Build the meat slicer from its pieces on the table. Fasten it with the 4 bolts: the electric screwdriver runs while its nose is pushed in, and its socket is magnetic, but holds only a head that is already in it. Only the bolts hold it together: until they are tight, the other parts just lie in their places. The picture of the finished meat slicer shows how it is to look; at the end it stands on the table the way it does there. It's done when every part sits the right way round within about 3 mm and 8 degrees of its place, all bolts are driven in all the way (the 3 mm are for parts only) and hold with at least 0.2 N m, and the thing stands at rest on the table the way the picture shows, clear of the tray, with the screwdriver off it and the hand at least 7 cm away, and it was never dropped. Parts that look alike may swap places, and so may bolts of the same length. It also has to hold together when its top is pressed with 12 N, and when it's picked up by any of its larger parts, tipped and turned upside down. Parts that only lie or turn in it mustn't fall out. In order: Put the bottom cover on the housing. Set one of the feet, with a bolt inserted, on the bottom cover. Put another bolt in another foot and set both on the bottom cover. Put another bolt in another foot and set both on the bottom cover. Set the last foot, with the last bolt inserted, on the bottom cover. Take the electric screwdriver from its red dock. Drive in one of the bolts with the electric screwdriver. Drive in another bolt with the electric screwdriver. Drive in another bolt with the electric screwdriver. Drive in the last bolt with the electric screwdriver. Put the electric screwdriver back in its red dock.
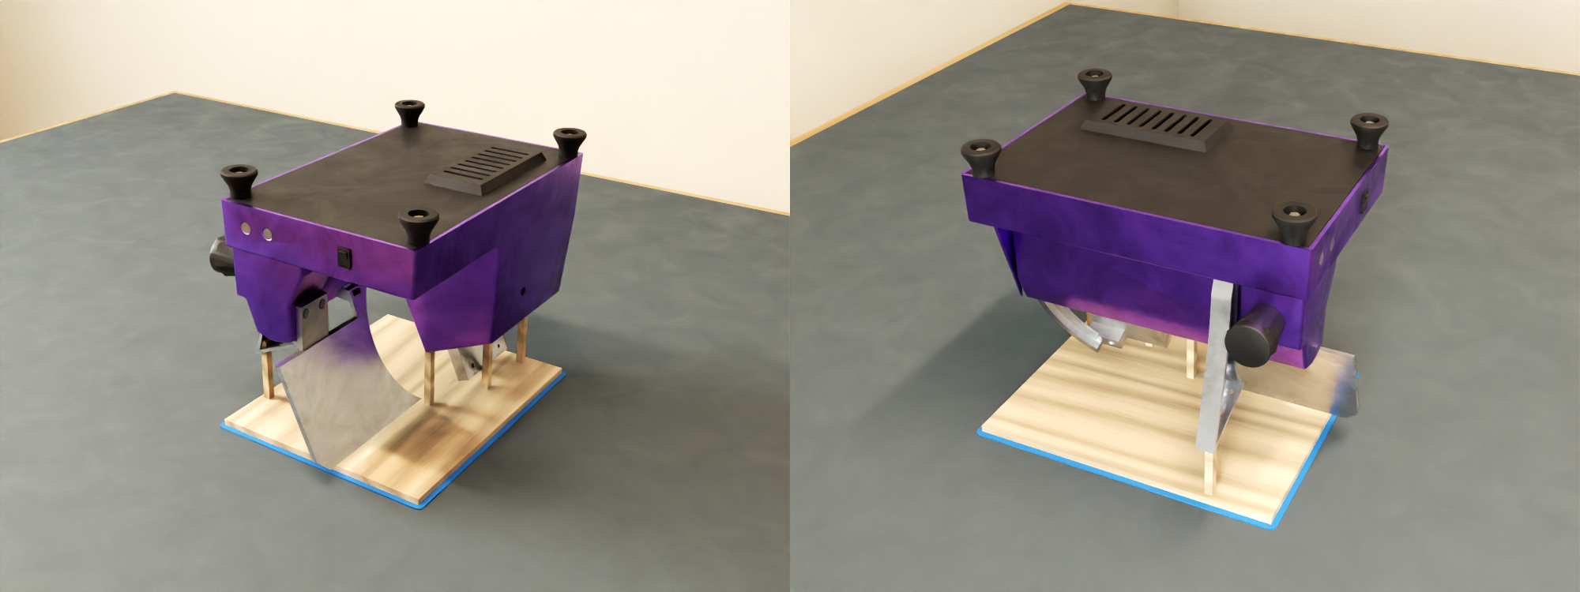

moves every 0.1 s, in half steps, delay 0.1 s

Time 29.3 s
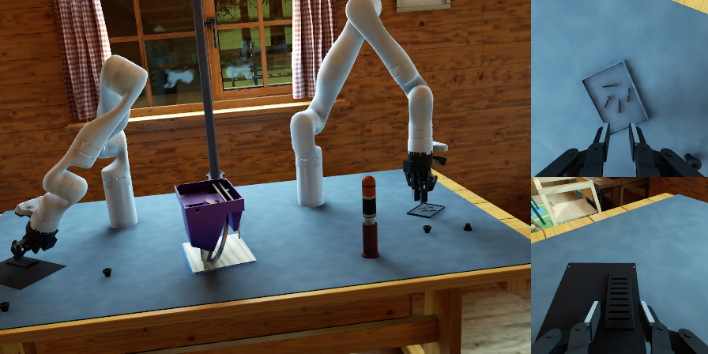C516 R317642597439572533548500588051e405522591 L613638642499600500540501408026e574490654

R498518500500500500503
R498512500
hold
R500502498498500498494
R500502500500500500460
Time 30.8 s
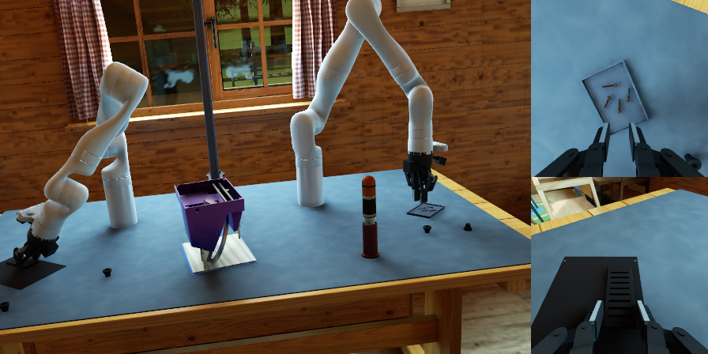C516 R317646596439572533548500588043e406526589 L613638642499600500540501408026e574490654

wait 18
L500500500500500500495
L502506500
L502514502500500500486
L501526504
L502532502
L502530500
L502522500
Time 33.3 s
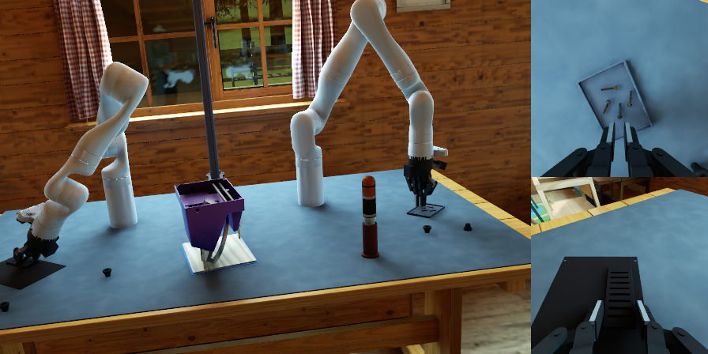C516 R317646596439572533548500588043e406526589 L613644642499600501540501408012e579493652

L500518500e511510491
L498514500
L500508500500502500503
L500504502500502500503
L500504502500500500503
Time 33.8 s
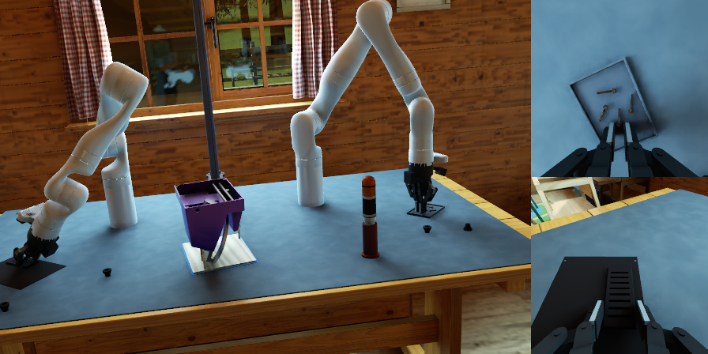C516 R317646596439572533548500588043e406526589 L613647642499600500539501408012e581495651

L500504502500500500497
hold
hold
R500500500 L500500500
hold
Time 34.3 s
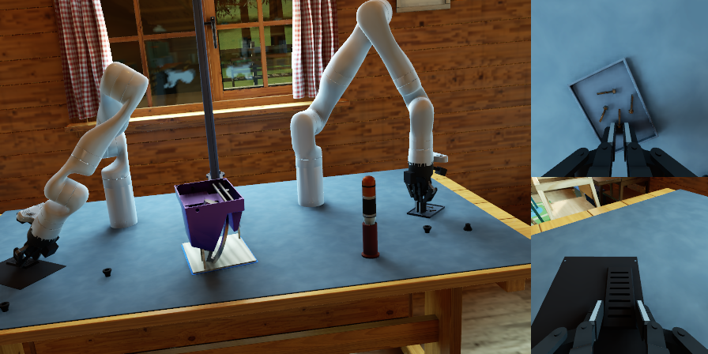C516 R317646596439572533548500588043e406526589 L613647642499600500539500408010e581495652

hold
L500500500500500500504
hold
hold
L500500500500500500497
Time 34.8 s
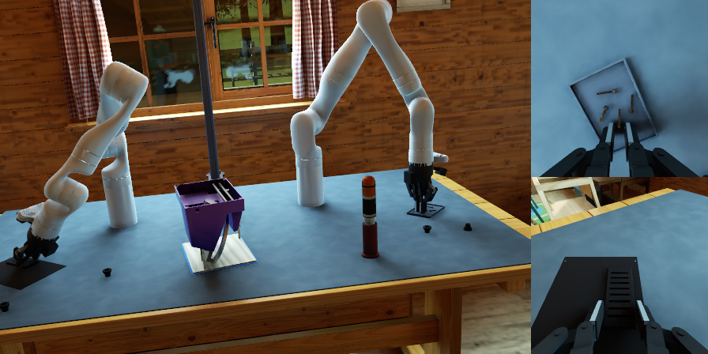C516 R317646596439572533548500588042e406525589 L613647642499600500539501408014e581495651

L502502500
L502498502
L502502502
hold
hold
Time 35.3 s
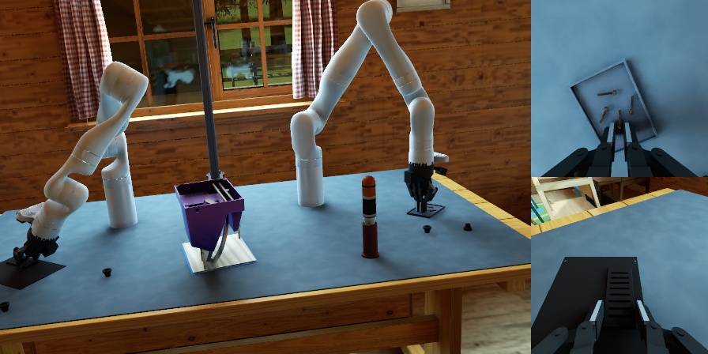C516 R317646596439572533548500588042e406525589 L614647642499600500539501408011e581495652

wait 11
L500500502500500500495
L500500502500500500495
L500500502500500500492
L502500500
hold
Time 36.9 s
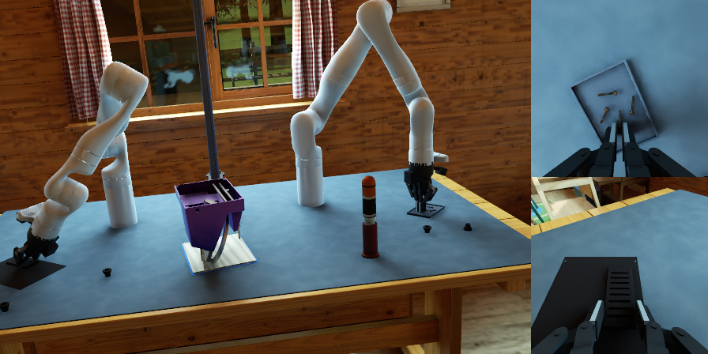C516 R317646596439572533548500588042e406525589 L614647643499600500539501408006e581495652

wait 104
R500500500 L498496500
R500494500 L498488500
R500488500 L500480498
R502482502 L500474498
R504474502500498500500 L497470496500500502500
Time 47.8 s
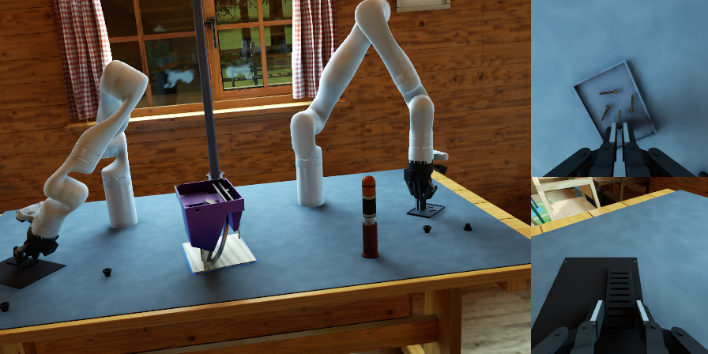C516 R317645596439572533548500588041e406524589 L614645643499600500539500408006e580493653

R506468499500496500490 L483464490499502508500
R512464498500492500500 L464456479498502514500
R523460497500486500500 L445450469498504520500
R533458494500480502500 L431444459497506526500
R543458491500476500500 L425440452496506530500
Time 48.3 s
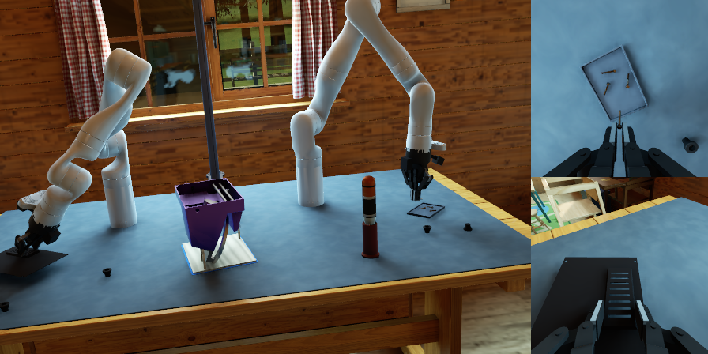C516 R320636596437572529542500591041e408516597 L607634638491600499538502407006e573488656

R552456490500470500500 L422440450496504532500
R558452491500466500500 L420440450496504532500e486494498
R562452490500464500500 L417438451496506532500
R560452489500464500500 L419436452494506532500
R562454490500464500500 L421436452494506532500
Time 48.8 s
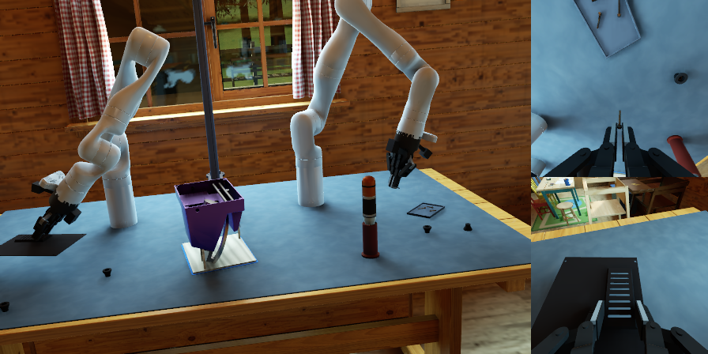C516 R335623594432573508512500599041e419501624 L584616625463593497531509405006e566485658

R564456490500464502500e504454597 L423436452494504533500
R563458492500462502500 L423434452494504533500
R564458490500462500500 L421434456492504531500
R564456490500464500500 L418436460492504531500
R564454488500464500500 L416436463492504531500
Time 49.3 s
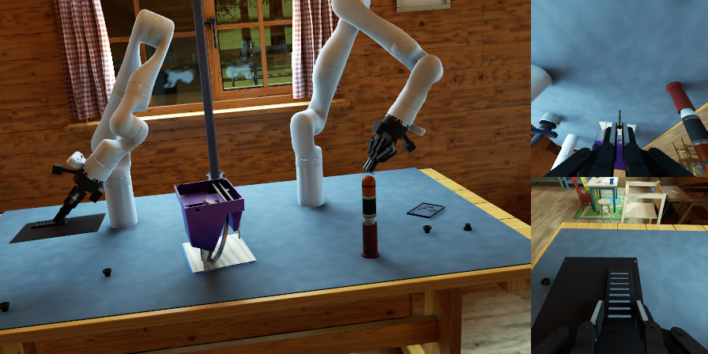C516 R349612592433573487481500598041e418491645 L565600614441581494525511404006e565484658

R562456490498464500500 L413434469494504532500
R560456491498462500500 L411432473492504531500
R562454492500462500500 L408432475492502531500
R565454492500464500500 L408432475492502533500
R569460492498464500500 L411434473492502533500
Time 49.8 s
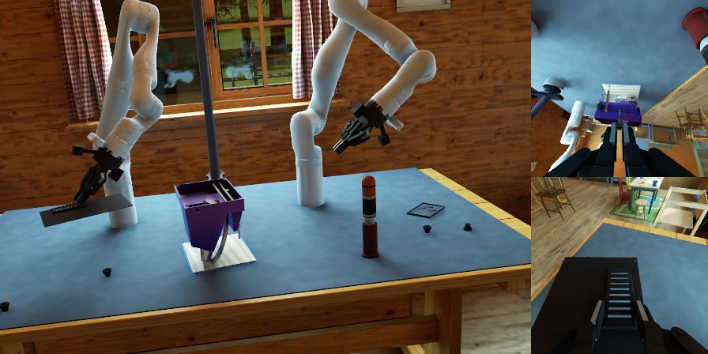C516 R365600590442574465449501586041e402480664 L542582606422562492518511402006e563483659

R571468495498462500500 L413436473490502531500
R573472497500462500500 L411436473490502531500
R575478499500464500500 L410436475490502531500
R576484501498464500500 L412436475492502533500e492502487
R580490504498462498500 L415436473492500533500
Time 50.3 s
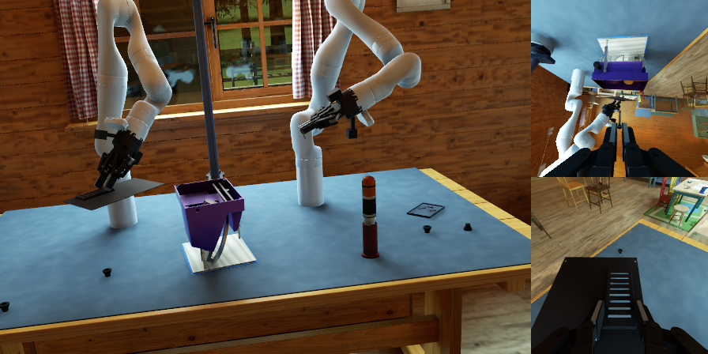C516 R384591589458574447423501564041e385475670 L519564599408538491513507401006e561483659

R582494506500462498500 L417434470492500531500
R582496508500462498500 L421434470492500529500
R582496508500462498500 L427440475493500527500
R580496506498462498500 L442454479493498523500
R584498508498462498500 L460468485496498516500
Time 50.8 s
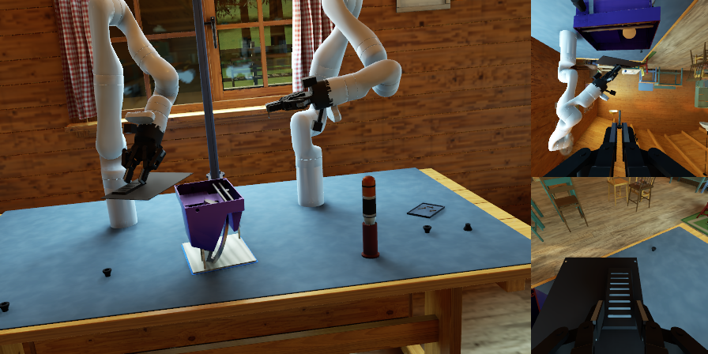C516 R404589590479574436406502534041e379474671 L497547592401512491510504401006e558483655

R581500510500462498500 L477482491497498510500
R580500508500462498500
R578496506500464498500
R578496508498464498500
R574500507500466498500
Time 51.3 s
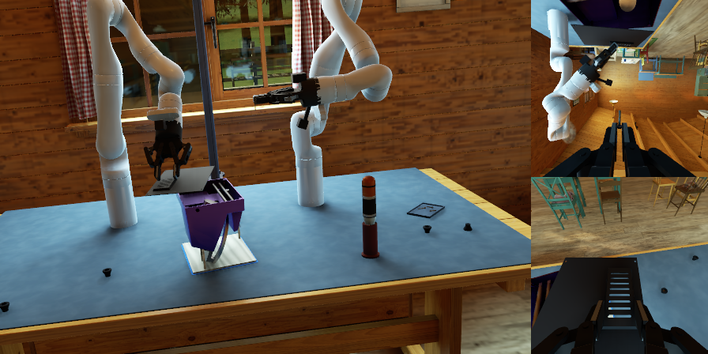C516 R428589592504574433400503497041e378474671 L491542590401504490510502401006e558483654

R564508506500470498500e515502508
R552512504500474498500
R542514505500478498500
R530516502500486498500
R520516500500492498500
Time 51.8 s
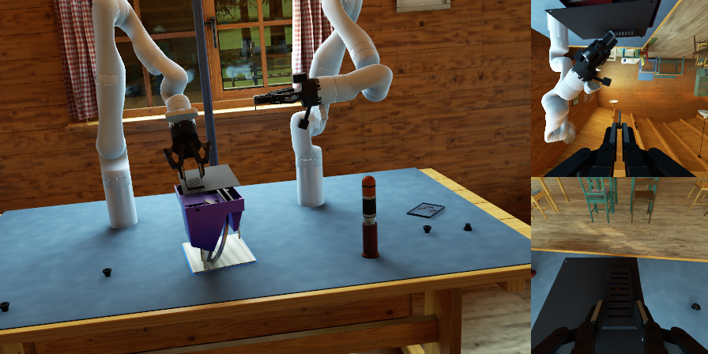C516 R442592593521574436404504473041e384475673 L491542590401504489511502401006e558483654

R510516501500494500500
R502514502
R498510500
R498508500
hold
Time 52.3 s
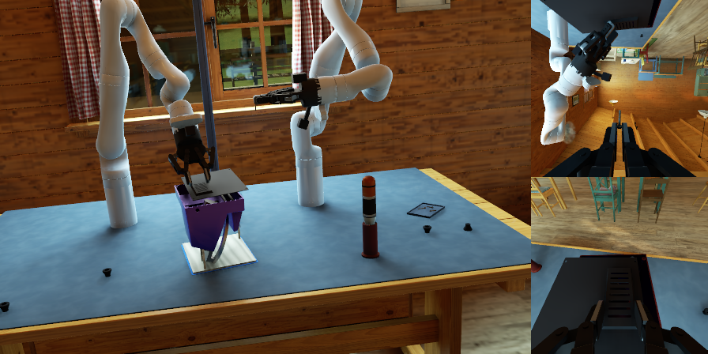C516 R444595593523574437405504470041e387476674 L491542590401504490511502401006e558483654

hold
hold
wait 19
R500500498
R497502494
R491502489
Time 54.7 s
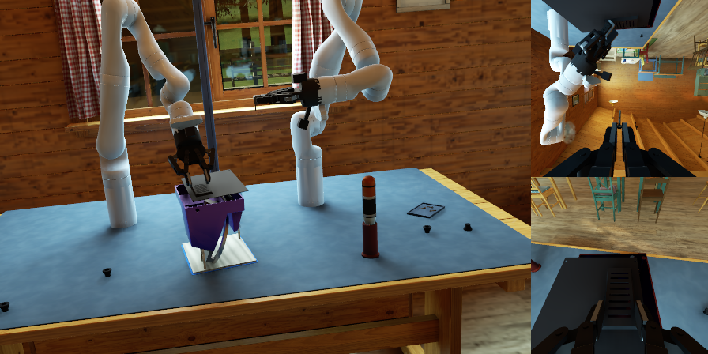C516 R444596593523574437405504470041e388476674 L491542590401504490511502401006e558483654

R488502484500502498500
R488502480
R488506484
R489506491
R494506497
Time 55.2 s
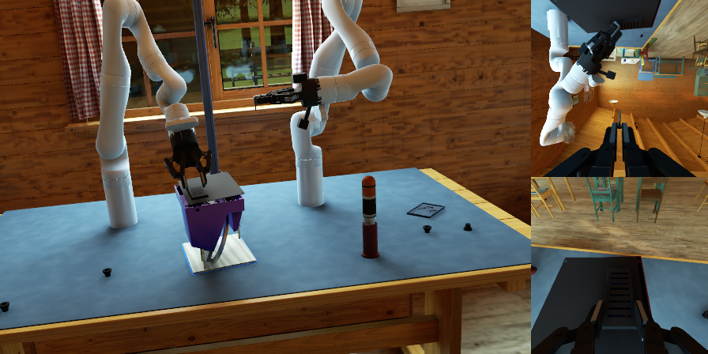C516 R441597589523574437404505471041e390476673 L491542590401504489511502401006e558483654

R496504498
hold
R498500498
R499500496
R499500494
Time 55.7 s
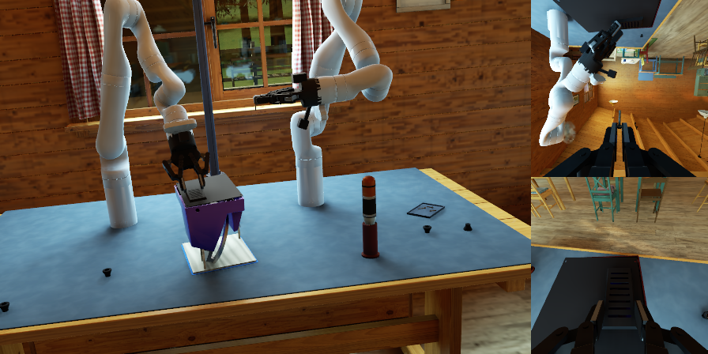C516 R440598589523574436404505471041e390477673 L491542590401504490511502401006e558483654

R499500496
R498500498
R500500498498500500500
R500500498
R500500498498500502500
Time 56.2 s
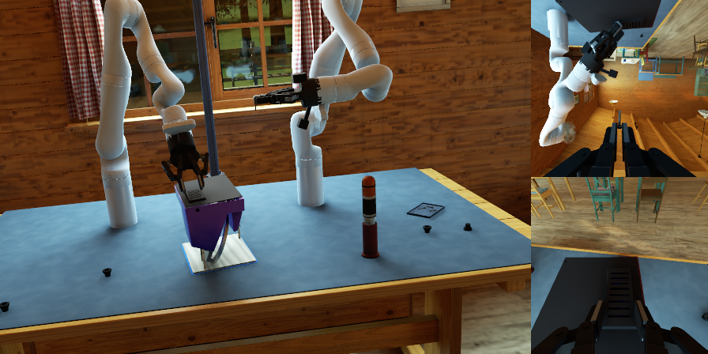C516 R440598588523573436405505471041e391477673 L491542590401504490511502401006e558483654

R500500498498500504500
hold
R500500498496502501500
R500502498496500501500
hold
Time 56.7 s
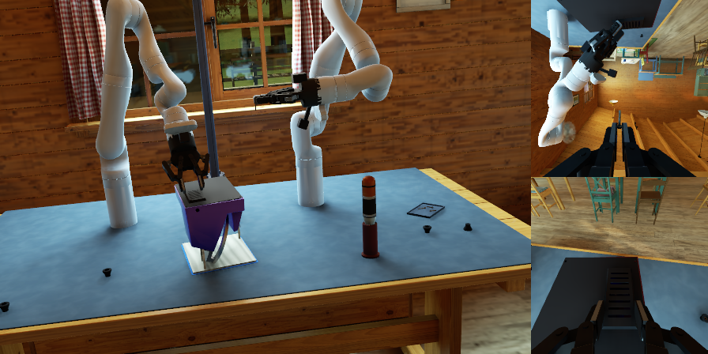C516 R440598588522573435404503471041e392477674 L491542590401504490511502401006e558483654

R500502498498500502500
hold
R502502500498502502500
R502502500498500502500
hold
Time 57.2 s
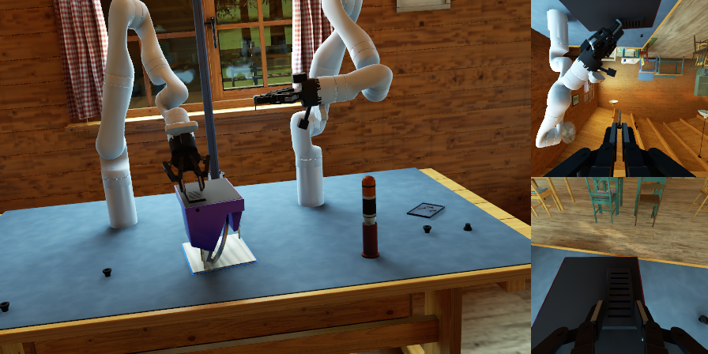C516 R440599588521572434404501470041e394478675 L491542590401504490511502401006e558483654

hold
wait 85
R500504502
R498504502
R498504504
hold
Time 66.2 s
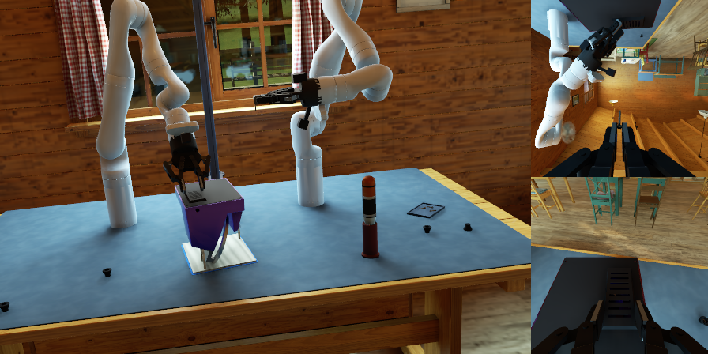C516 R440599588521571433405500470041e395478675 L491542590401504490511502401006e558483654

hold
R500504502
hold
hold
hold
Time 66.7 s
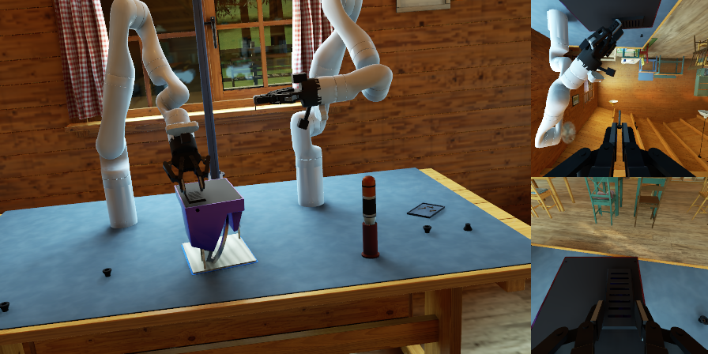C516 R440599588521571433404500470041e395478675 L491542590401504490511502401006e558483654

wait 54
R500504502502500502514
R500504502502500502511
R500506502500500500500
hold
hold
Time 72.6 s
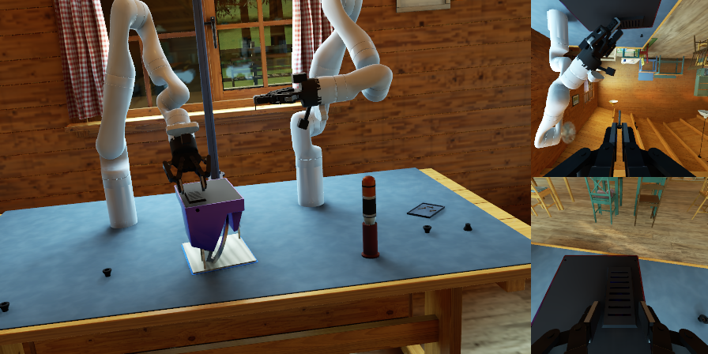C516 R440599588521571433405500470052e396478675 L491542590401504490511502401006e558483654

R500496500
R500492502
R500484502
R498480500
R495476495502504500500
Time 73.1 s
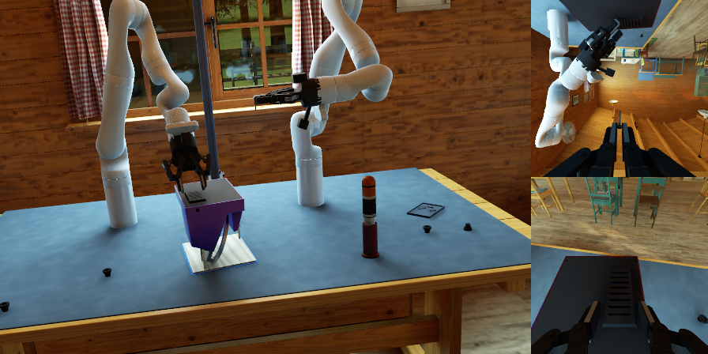C516 R440598589521571433405500470052e393477675 L491542590401504490511502401006e558483654

R491474495504508499503
R483480492506512497500
R475488489511518495500
R469494486515524496494
R464498481517528494500e483496476
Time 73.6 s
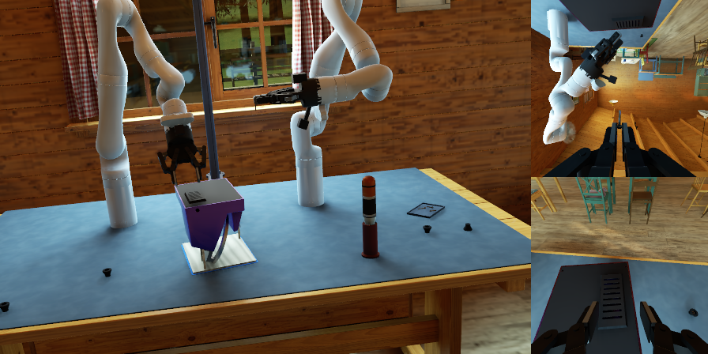C516 R437592587517574435402504479055e384475672 L491542590401504489511502401006e558483654

R462500479517530494493
R459500477519534494500e495500475
R457502476519538494500
R455502474519540494500
R455504476519540494497
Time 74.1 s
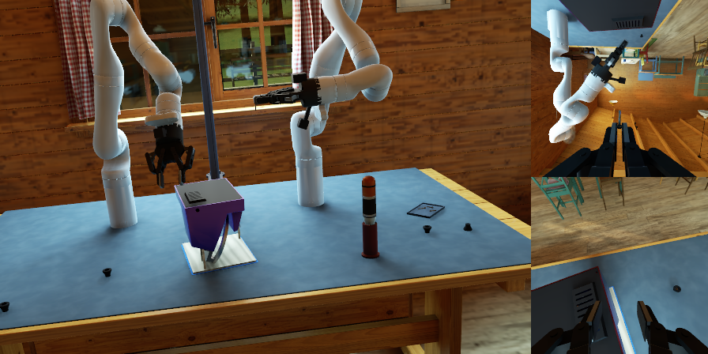C516 R427592582503583444401510509048e382475666 L491542590401504489511502401006e558483654

R454504478517540496500
R456508482514540498500
R462516483512540499500
R466526484512540501497
R474532485512540501507
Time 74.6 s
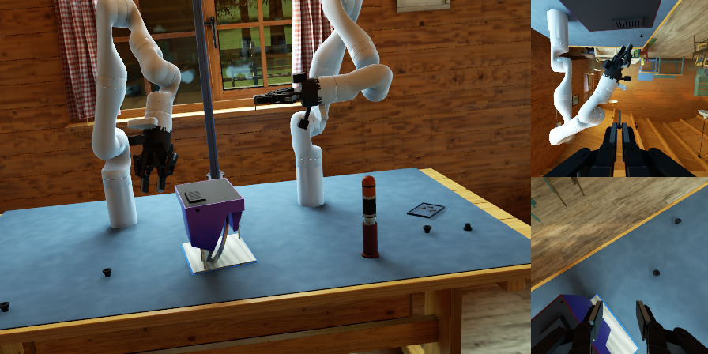C516 R416594577488590458412510546045e389477661 L491542590401504489511502401006e558483654

R475538487510542501500
R475542489510542503500
R473544489507542505500
R473544489507542505500
R475544489507542507497
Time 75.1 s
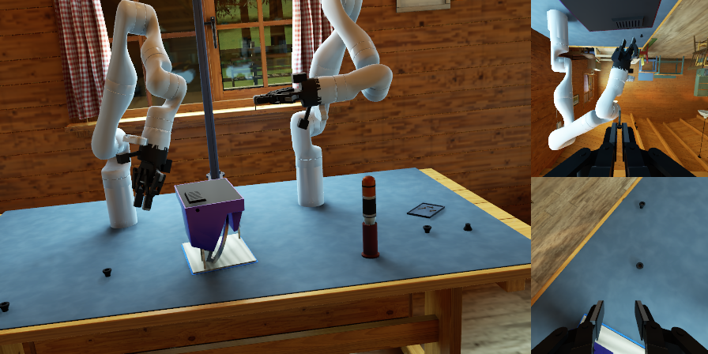C516 R410604574473593474435503576042e406484650 L491542590401504489511502401006e558483654

R475542487505542509500
R477544489503542508500
R473542489503542510500
R475540489502542512500
R473540491502542512500
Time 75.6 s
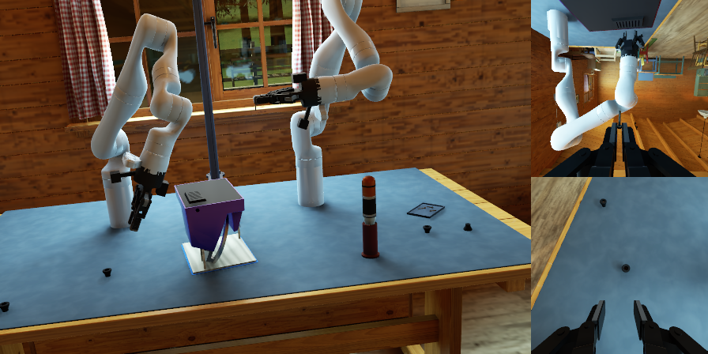C516 R404615571459591491470496595039e422496637 L491542590401504489511502401006e558483654

R473544491500540514500
R473546489500540516500
R477548487500540518500
R474544485498540518500
R475544487498536518500
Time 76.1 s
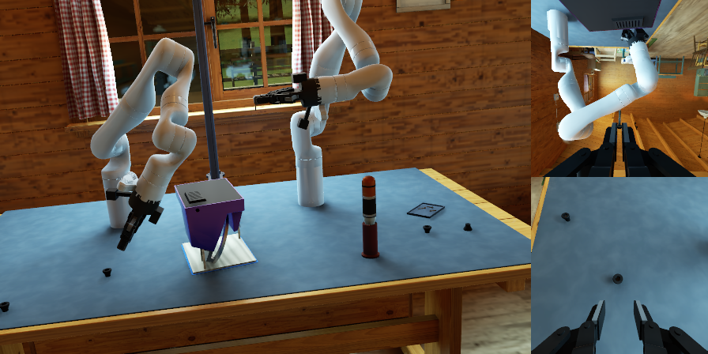C516 R398627568447584509508494599039e434515622 L491542590401504489511502401006e558483654

R477540489498534518500
R483536492498530516500
R489526495499520512500
R492516497499512508500
R498506498500506504500
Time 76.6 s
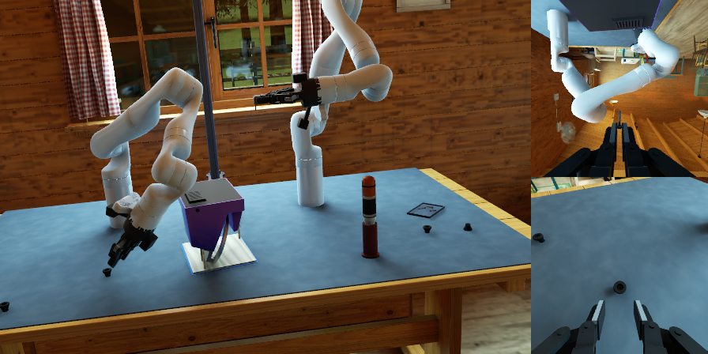C516 R393637565440576524536499593039e439534609 L491542590401504489511502401006e558483654

hold
R500500500
hold
hold
hold
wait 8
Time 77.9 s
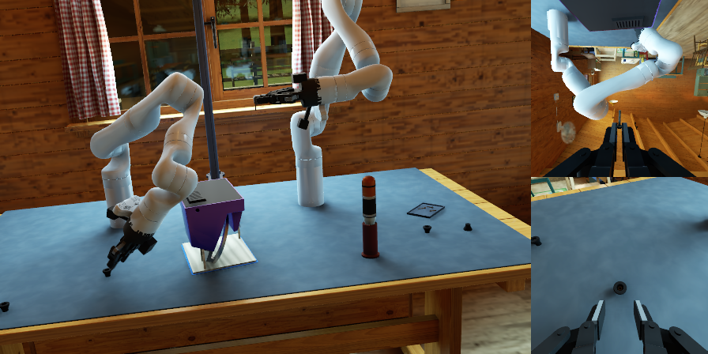C516 R393638564439575525539500592039e439536608 L491542590401504490511502401006e558483654

R500500500500500500503
R498502502500500500503
R494504503500500500496
R487510508
R482518512500500500492
R481522510
R481522508
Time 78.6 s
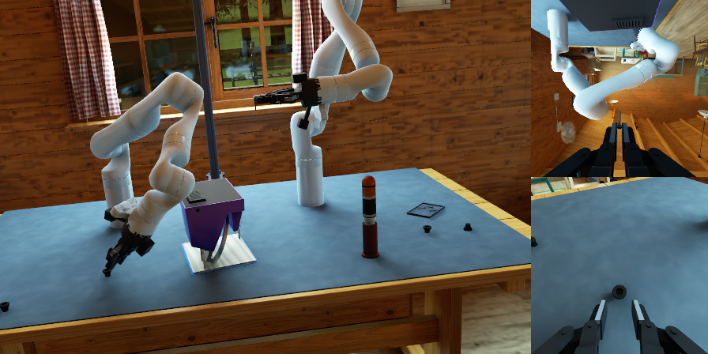C516 R390640566439575526539500592034e439536608 L491542590401504489511502401006e558483654

R481518506
R485516506
R490512503
R494508503
hold
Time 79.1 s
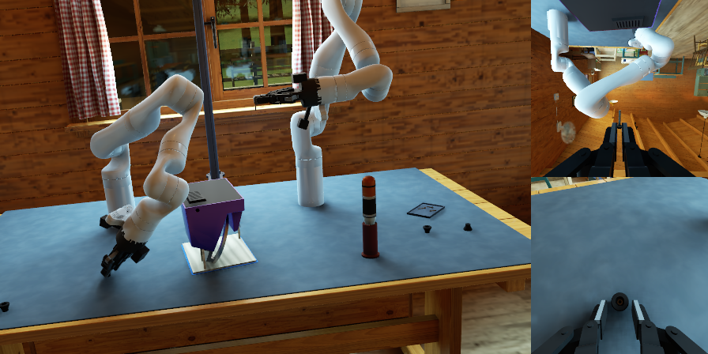C516 R386645568439575526539500592034e439538607 L491542590401504490511502401006e558483654

hold
R500500500498500500466
hold
hold
hold
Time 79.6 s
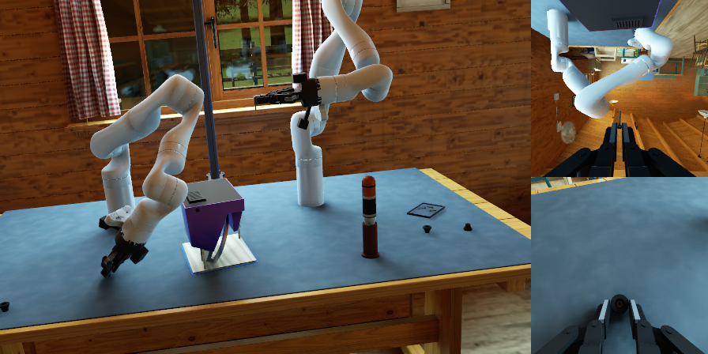C516 R385645568439575525539501592023e439538607 L491542590401504490511502401006e558483654

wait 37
L498500500
R500496500 L488500499
R500490500 L476498499
R500480500 L456494497
R502472500502500498500 L438490494
